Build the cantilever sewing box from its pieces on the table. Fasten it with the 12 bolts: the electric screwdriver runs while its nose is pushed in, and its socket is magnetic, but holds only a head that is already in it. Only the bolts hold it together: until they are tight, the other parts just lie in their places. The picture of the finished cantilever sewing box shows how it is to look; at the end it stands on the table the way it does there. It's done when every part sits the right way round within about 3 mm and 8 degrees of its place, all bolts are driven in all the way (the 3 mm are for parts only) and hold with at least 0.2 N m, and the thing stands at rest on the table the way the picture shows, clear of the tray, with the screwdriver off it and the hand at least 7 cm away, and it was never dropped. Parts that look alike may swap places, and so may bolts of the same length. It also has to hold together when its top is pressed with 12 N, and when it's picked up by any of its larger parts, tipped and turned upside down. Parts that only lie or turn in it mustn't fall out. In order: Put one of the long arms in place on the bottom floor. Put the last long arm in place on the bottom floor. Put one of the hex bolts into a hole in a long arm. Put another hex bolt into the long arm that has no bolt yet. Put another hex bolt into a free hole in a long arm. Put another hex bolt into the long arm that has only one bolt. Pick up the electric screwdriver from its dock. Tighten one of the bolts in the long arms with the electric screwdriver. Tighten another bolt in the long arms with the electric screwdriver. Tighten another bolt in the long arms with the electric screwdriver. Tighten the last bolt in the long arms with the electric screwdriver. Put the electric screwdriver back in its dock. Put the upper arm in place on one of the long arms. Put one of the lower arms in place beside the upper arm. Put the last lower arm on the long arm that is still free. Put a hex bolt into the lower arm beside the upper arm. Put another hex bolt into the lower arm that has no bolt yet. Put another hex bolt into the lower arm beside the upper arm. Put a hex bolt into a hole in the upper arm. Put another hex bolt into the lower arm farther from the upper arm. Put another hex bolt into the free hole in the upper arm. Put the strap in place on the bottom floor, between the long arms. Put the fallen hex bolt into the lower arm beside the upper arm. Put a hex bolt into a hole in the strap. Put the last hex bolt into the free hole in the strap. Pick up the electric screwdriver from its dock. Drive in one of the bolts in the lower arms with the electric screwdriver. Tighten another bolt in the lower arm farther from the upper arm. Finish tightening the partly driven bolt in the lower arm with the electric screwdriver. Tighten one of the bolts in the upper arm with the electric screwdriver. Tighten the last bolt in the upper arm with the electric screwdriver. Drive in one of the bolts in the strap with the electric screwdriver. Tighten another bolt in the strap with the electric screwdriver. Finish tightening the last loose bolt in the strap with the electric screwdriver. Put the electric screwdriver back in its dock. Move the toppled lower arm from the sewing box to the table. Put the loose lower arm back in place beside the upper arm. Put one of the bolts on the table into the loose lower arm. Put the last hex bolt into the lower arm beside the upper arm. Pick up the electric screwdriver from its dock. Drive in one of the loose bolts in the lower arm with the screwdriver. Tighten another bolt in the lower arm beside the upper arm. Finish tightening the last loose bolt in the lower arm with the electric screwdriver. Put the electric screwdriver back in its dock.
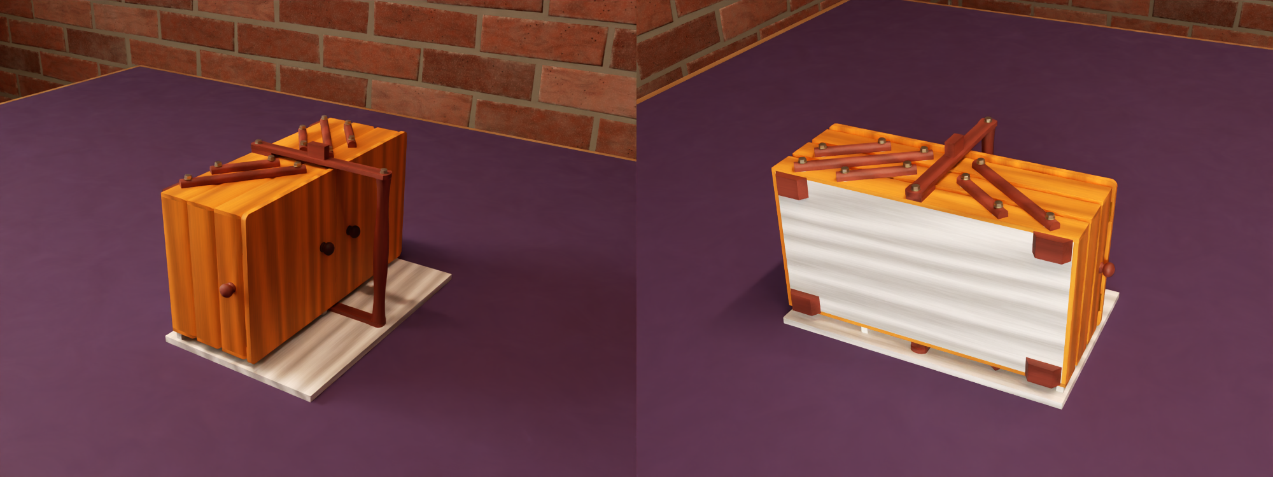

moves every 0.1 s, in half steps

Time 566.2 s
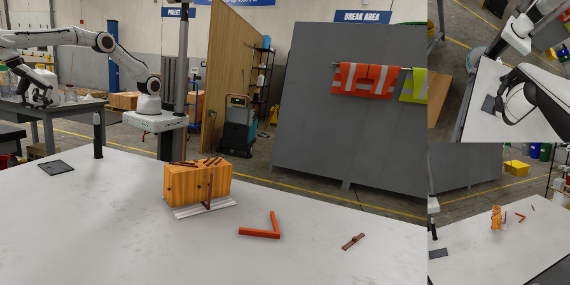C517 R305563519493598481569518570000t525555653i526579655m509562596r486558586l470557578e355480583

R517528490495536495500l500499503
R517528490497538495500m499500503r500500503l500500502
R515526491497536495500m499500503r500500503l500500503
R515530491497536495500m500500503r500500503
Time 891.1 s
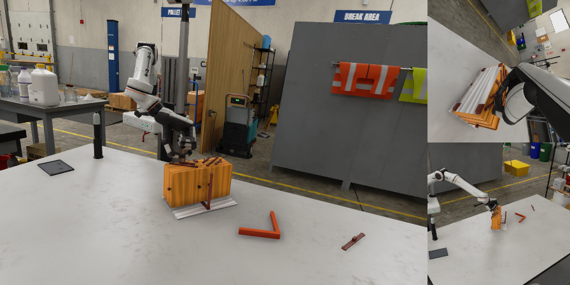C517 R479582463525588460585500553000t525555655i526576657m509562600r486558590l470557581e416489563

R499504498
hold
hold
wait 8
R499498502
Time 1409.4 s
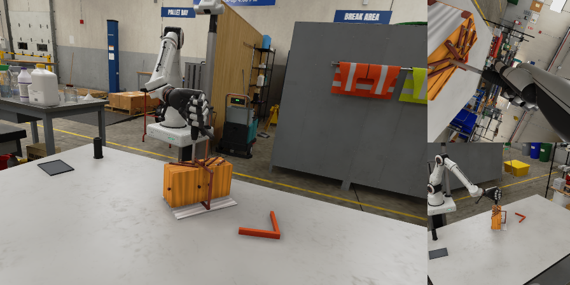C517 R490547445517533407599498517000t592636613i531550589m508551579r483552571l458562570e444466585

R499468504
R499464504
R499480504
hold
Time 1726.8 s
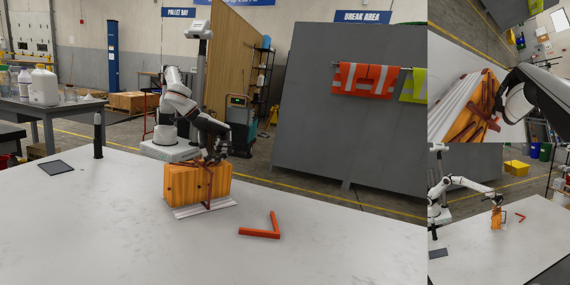C517 R512583467525587459585500552000t524555654i526577657m509562601r486558589l470556581e445512572

R497498503491500496500
R497496503489500493500
R497496505487500493500
R497498505486500492500
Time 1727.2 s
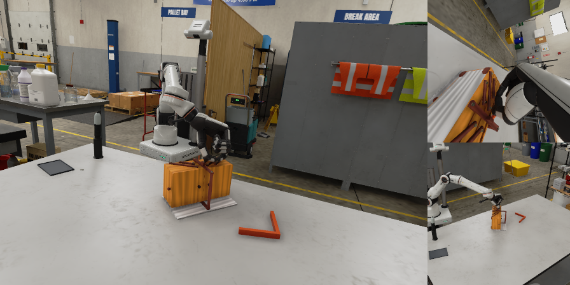C517 R512583467530582451585500552000t524555654i526577657m509562601r486558589l470556581e443509575

R498496506486500492500
R498498506488500491500
R498500506487500493500
R497498505487500493500
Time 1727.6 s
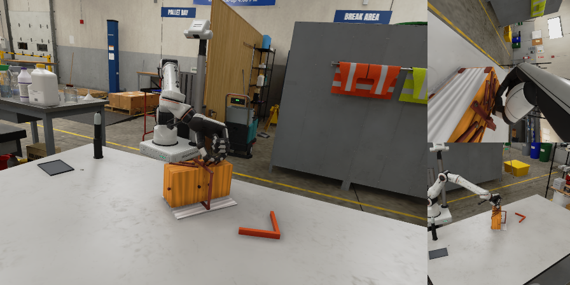C517 R512583467534575443585500552000t524555654i526577657m509562601r486558589l470556581e442505580

R498498506487500493500
R497498505487500493500
R497500505487500493500
R497500505487500493500
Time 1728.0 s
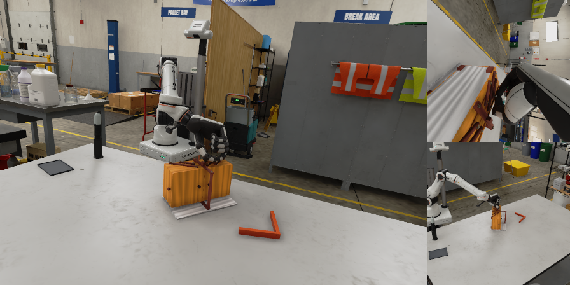C517 R512582468539567436585500552000t524555654i526577657m509562601r486558589l470556581e440503583

R497500505487500493500
R497500505487500493500
R497498503488500491500
R499498504488500491500
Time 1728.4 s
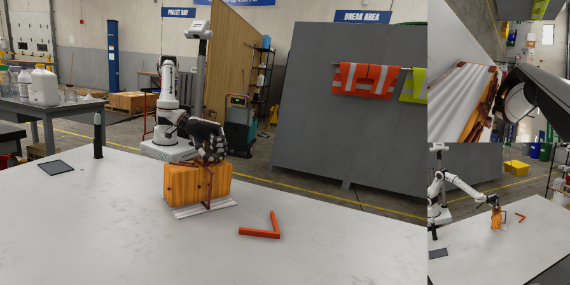C517 R512582468542558430586500552000t524555654i526576657m509562601r486558589l470556581e439501586

R498500506487500493500
R498502506489500495500
hold
hold
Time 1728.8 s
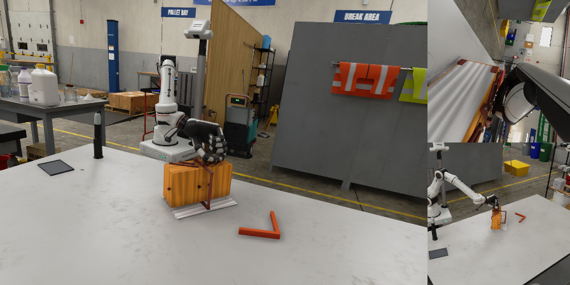C517 R512582468544552427586500552000t524555654i526576657m509562601r486558589l470556581e439500587

hold
hold
hold
R498498501499498498500
R497498503493498496500
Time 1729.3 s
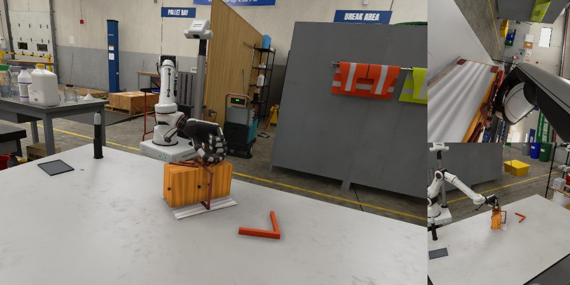C517 R512582468545551427585500552000t524555654i526576657m509562601r486558589l470556581e438500587

R497500505491500494500
R498500506489500493500
R499500504491500496500
R499500502495500497500
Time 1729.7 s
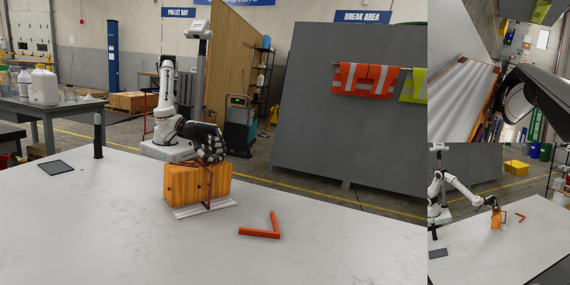C517 R512582469547544423585500552000t524555654i526576657m509562601r486558589l470556581e438500587

R499498502497500497500
R499500502
hold
hold
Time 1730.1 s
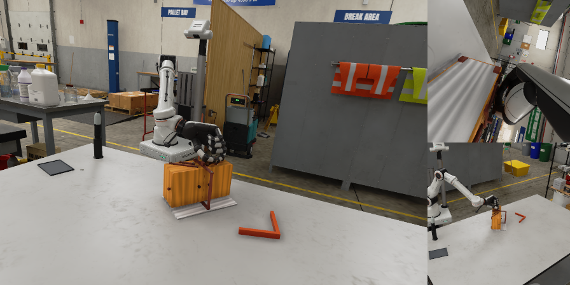C517 R512583469547543423585500552000t524555654i526576657m509562601r486558589l470556581e438500587

hold
hold
hold
R501498502
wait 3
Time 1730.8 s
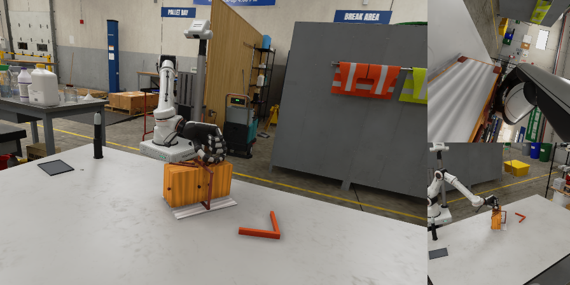C517 R512583469547543423585500552000t524555654i526576657m509562601r486558589l470556581e438500587

hold
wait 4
Rt500501500
Rt500499500i500501500
Rt500498500i500502500
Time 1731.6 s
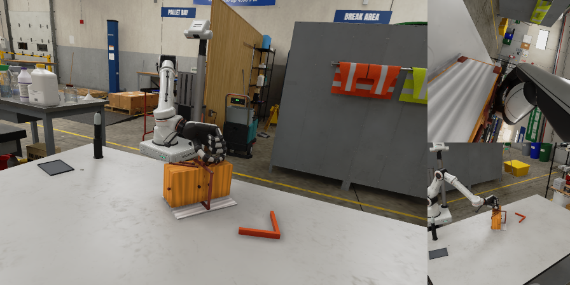C517 R512583469547543423585500552000t524555654i526576657m509562601r486558589l470556581e438500587

Rt500497500i500503500
Rt500498500i499503500m500500502r500500502l500500501
Rm500500503r500499503l500500502
Rm500500504r500499504l500499503
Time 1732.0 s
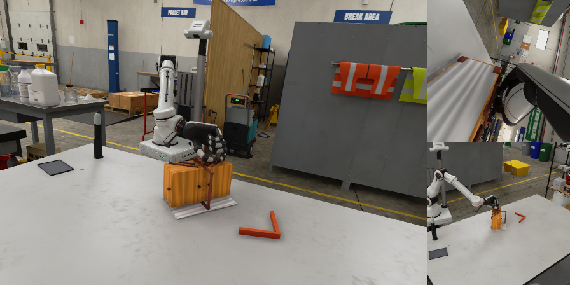C517 R512583469547543423585500552000t524553654i526580657m509562602r486558591l470556582e438500587

Ri500501500
R497494505
R496494507m500500501r500500501l500500501
R496494509
